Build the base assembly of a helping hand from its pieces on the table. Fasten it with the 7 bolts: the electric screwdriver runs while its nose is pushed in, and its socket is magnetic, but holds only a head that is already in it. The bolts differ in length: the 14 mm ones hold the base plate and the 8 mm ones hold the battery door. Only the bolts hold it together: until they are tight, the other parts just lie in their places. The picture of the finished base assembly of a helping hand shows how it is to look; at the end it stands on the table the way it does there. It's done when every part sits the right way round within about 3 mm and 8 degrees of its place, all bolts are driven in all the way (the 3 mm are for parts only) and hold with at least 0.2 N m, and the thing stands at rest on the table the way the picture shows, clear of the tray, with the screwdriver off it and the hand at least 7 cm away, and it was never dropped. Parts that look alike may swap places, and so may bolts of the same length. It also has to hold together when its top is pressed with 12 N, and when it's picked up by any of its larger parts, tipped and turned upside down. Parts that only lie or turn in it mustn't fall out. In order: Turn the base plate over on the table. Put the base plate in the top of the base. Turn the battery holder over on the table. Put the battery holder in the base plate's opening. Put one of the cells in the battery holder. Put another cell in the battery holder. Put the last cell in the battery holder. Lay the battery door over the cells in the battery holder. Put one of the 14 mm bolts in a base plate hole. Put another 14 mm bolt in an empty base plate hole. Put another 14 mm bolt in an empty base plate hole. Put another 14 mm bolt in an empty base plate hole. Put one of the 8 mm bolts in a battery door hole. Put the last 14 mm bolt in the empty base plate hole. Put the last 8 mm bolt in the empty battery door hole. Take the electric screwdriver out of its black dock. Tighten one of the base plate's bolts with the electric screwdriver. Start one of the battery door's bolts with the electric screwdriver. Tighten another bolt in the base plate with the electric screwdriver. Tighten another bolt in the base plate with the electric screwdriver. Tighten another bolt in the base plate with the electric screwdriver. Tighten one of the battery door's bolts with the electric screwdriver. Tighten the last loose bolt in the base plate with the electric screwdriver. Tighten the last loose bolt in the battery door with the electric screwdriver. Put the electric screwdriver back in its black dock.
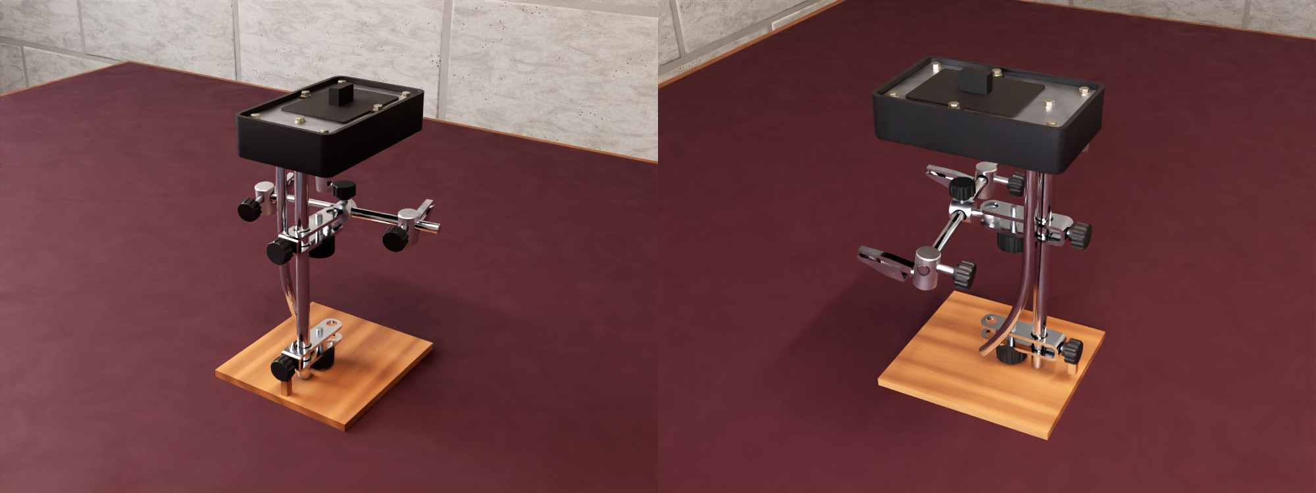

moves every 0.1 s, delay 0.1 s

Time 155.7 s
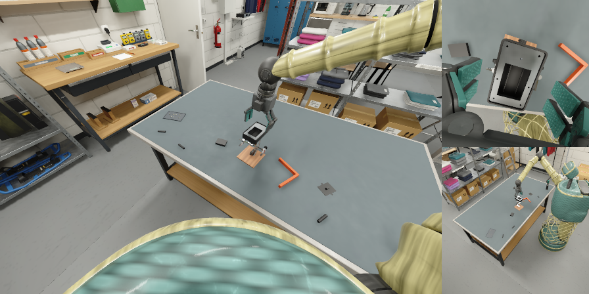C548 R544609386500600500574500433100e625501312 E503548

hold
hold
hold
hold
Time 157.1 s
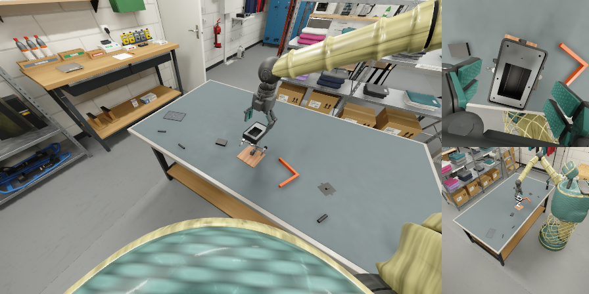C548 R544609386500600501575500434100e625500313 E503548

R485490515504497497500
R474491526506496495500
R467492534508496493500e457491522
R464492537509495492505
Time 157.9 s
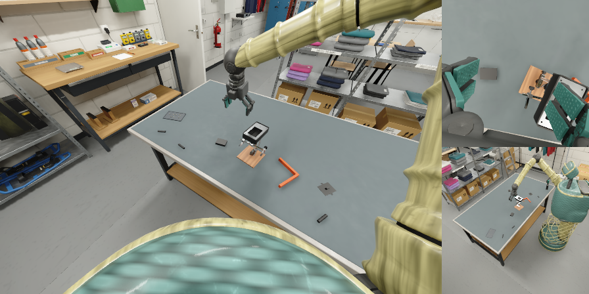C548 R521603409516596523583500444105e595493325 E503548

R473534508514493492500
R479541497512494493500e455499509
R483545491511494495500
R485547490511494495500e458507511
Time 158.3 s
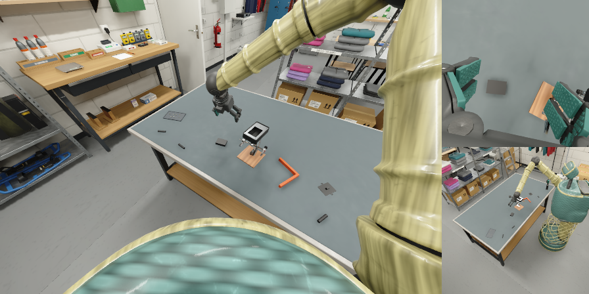C548 R510618411524588542588499452102e574493331 E503548

R485548489511495495500
R485548489510495496504e456518515
R486547489510495496500e461523517
R488544490510495496500
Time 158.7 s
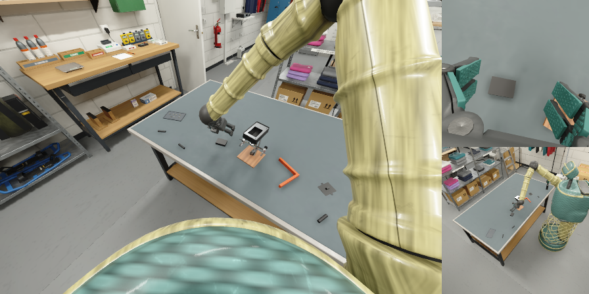C548 R503639407526579556591500459105e555498336 E503548

R490535492508496497500e471524513
R492524494506497498500
R497513497
hold
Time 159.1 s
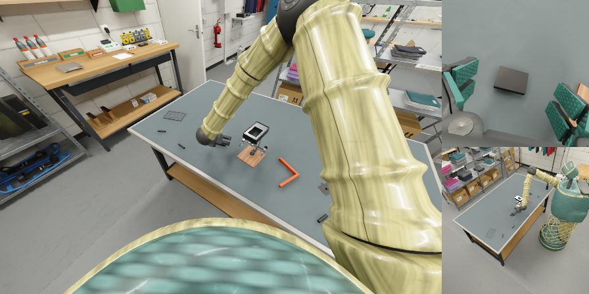C548 R499653404526571566593500464106e541509342 E503548

R500500499500500500503
R499499499500500500503
R499500500500500500496
hold
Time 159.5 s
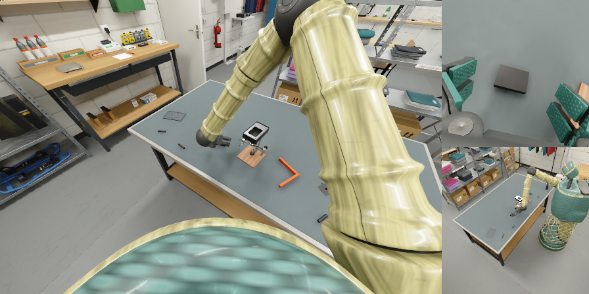C548 R499653404526571566593500464106e541509343 E503548

hold
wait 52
R500500500500500500494
R501503502
R502507505500499499487
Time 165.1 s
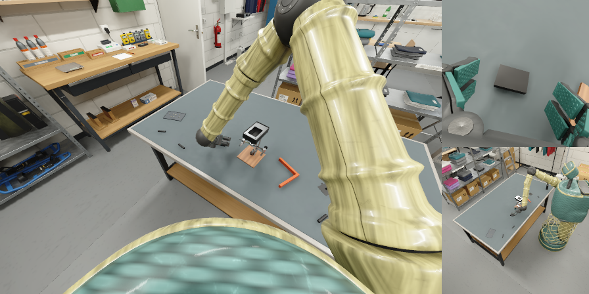C548 R499653404526571566593500464100e541509343 E503548

R502510507
R502511507500500500494
R503510507
R504510508500499500495
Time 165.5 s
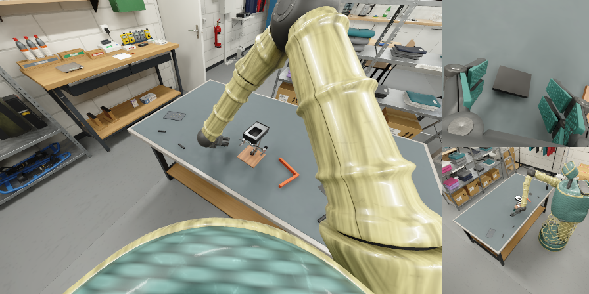C548 R500658407526571566593499464084e540513345 E503548

R503510508
R502510506
R501506504
hold
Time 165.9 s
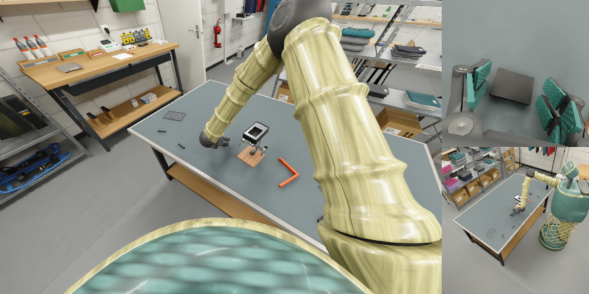C548 R501662410525571566594499465078e540517347 E503548

hold
hold
Re455484483
hold
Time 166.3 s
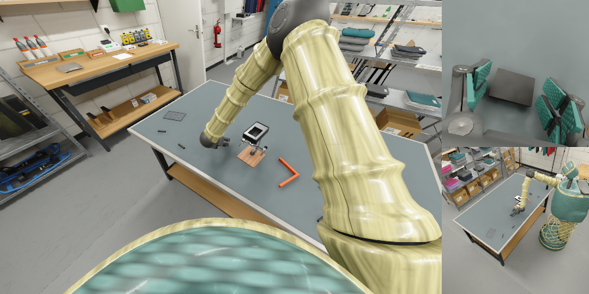C548 R501663410525571566594500465078e539517347 E503548

hold
hold
hold
hold
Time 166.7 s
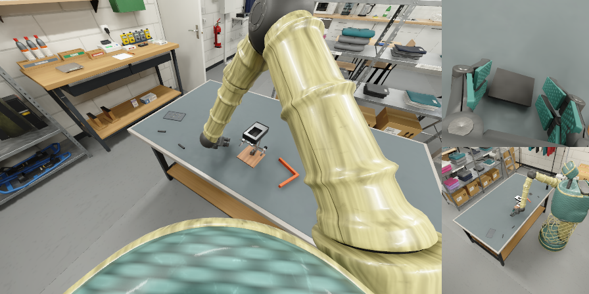C548 R501663410525571566594499465078e528513342 E503548

hold
hold
hold
hold
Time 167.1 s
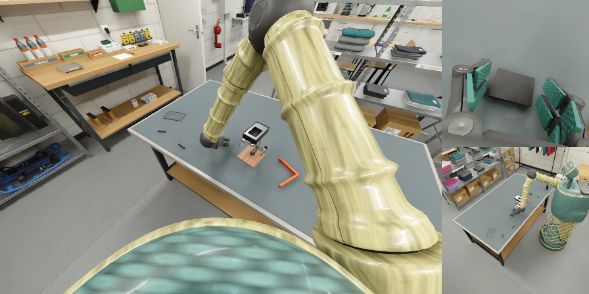C548 R501663410525571566594499465078e528513342 E503548

hold
hold
hold
hold
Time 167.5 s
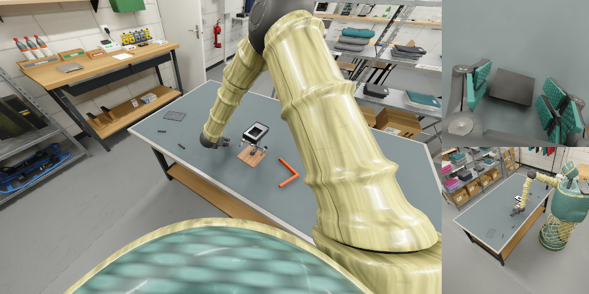C548 R501663410525571566594499465078e528513343 E503548

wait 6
R500500500500500500478
hold
hold
hold
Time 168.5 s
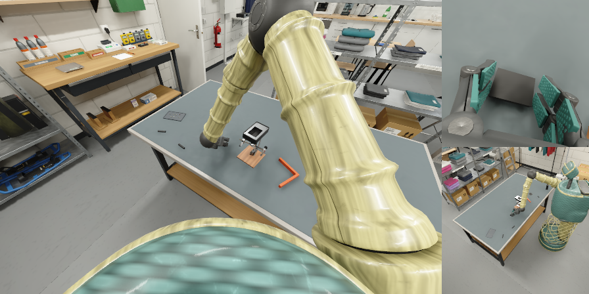C548 R501662411525571566594499465063e529513343 E503548

hold
hold
R500500500501500500490
hold
R500500500500500500500
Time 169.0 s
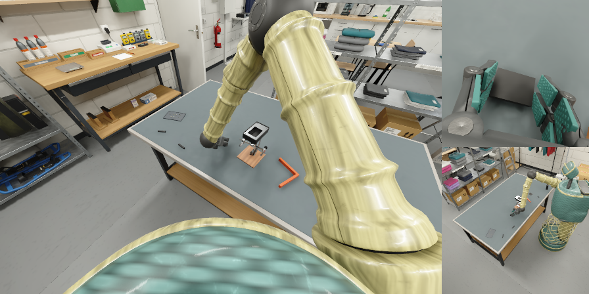C548 R501662411525570567594500465063e529513343 E503548

hold
hold
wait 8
R500499500499500501500
R500497501495501502500e522499504
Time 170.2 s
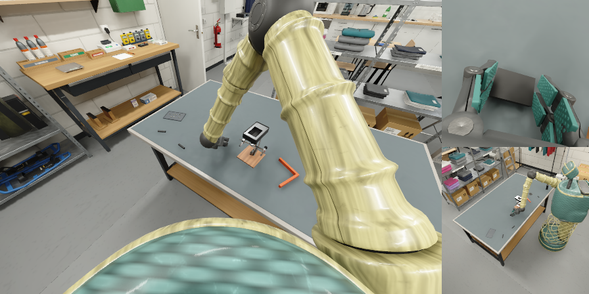C548 R501662411525571566594499465063e529513343 E503548

R501494502490501504500e540498507
R503491503484500507500e544493503
R502489504479500508500e546492501
R501489505477500509500
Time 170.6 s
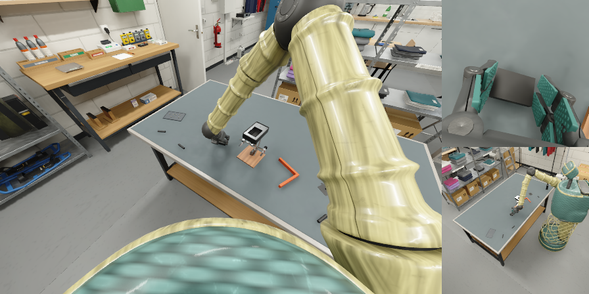C548 R502659412519585548593499464063e546511344 E503548

R501492507475500510500
R502496507475500510500
R503499506475500510500
R502501505474500510500
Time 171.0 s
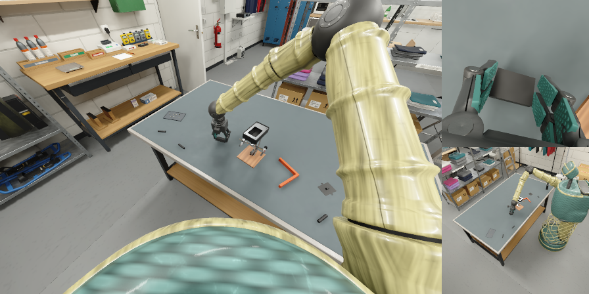C548 R502656414508598518593499464063e565517348 E503548

R501502505474500511500
R502503505474500511500
R503504504474500510500
R502505503474500510500
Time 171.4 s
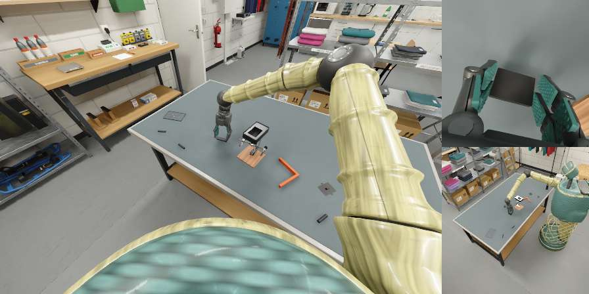C548 R503657416492598480593500464063e582539354 E503548

R501507503475500510500
R500509503476500509500
R500509503477500509500
R499508501481499507500
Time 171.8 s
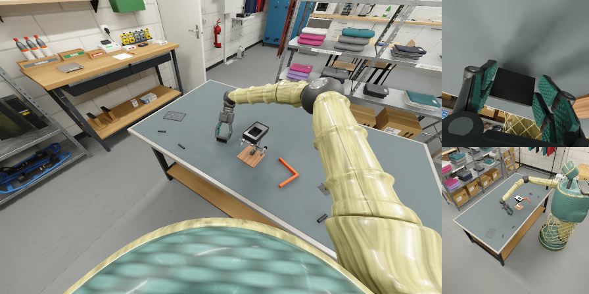C548 R504660418479582447593500464063e581561359 E503548

R499507499487499504500
R499504499493500502500
hold
hold
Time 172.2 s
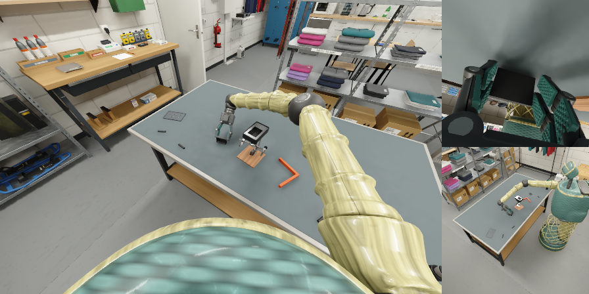C548 R504662418475570434593500464063e575575361 E503548

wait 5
R500500500
R500502500
R500504500
R500504500
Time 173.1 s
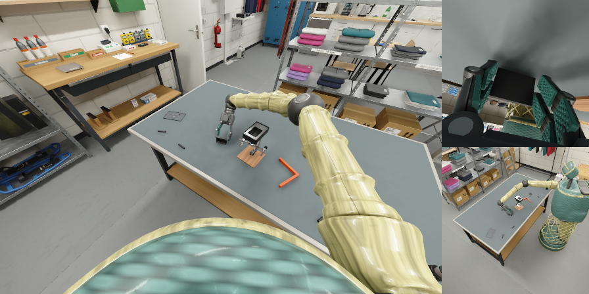C548 R504662418475571434593500464063e575575361 E503548

R500502499500500499515
R500502499501500499500
hold
hold
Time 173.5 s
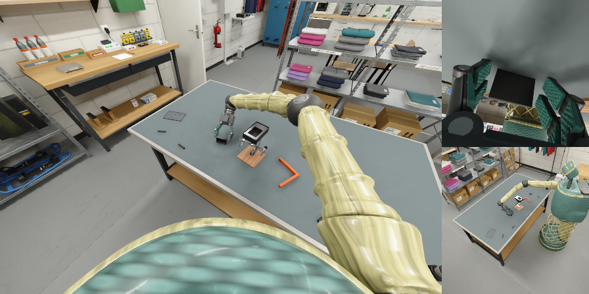C548 R504663418475571434594500465079e575576361 E503548

hold
hold
hold
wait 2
Re493492501
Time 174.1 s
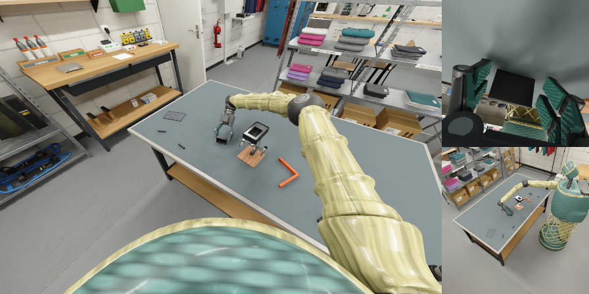C548 R504663418475571434594500465078e575575361 E503548

hold
hold
hold
hold
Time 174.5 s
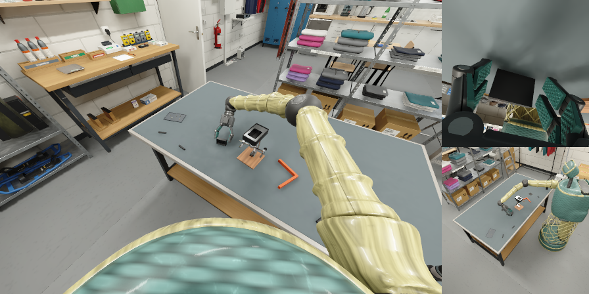C548 R504666418475571434594500465078e573576361 E503548

hold
hold
hold
hold
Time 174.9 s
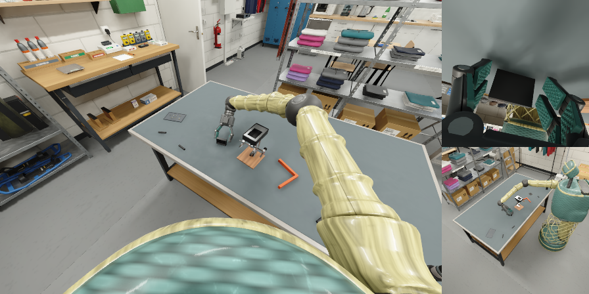C548 R504666418475571434594500465078e573576361 E503548

R500500500
hold
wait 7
R499500499501500499500
R499500498505500498500
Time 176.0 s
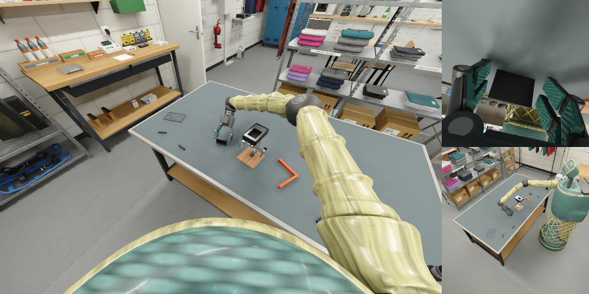C548 R504666418475571435594500465078e573575361 E503548

R498500497511500496500
R498499495518500494500
R498499494522500492500
R498499494524500491500
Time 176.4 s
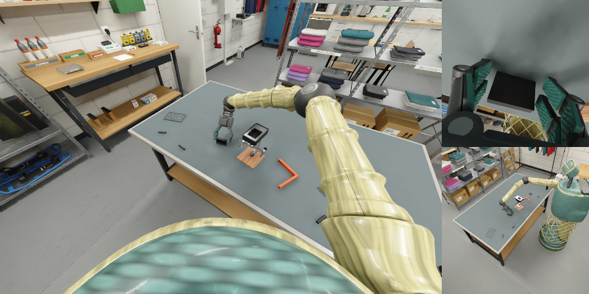C548 R503666416481584450594500465078e577566360 E503548

R497499494525500491500
R497499494526500490500
R497499493526500490500e481446488
R497499493526500490500
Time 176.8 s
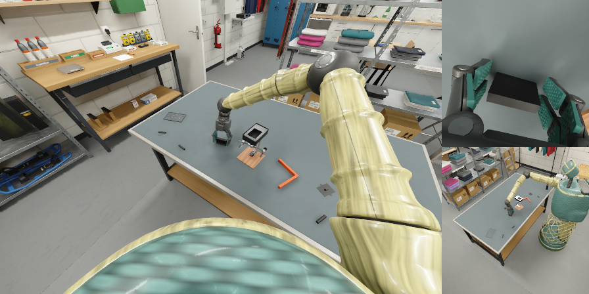C548 R502666414496599490594500465078e575537355 E503548

R497499493525500491500
R497498494524500491500e440450483
R498498494524500490500e436460482
R498498494522500491500e438471483
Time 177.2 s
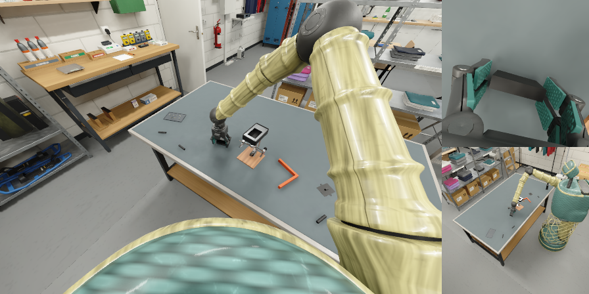C548 R501666411508597522593500465078e559520350 E503548

R498499494521500491500e445483485
R497499494522500491500e458495491
R496499494523500491500e471506498
R496498496520500493500e487512505
